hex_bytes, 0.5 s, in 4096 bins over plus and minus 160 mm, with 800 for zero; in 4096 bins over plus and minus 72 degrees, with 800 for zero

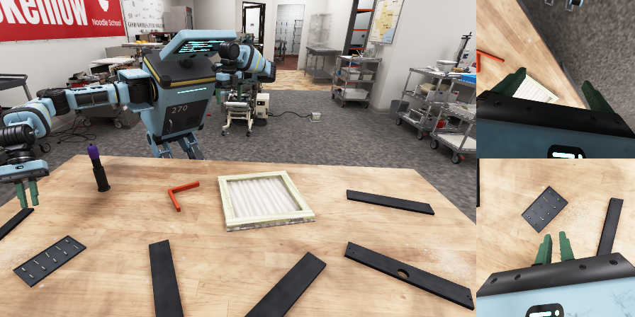R -621 467 581, 26 82 -52, -89 0 -45, 16. L -38 289 1120, 0 100 0, 76 0 65, 110. Base. Camera 594, 0 47 88, 100 -1 0

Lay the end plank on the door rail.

7C28CA8037D37ED84A7EB800800800800800800000800800800
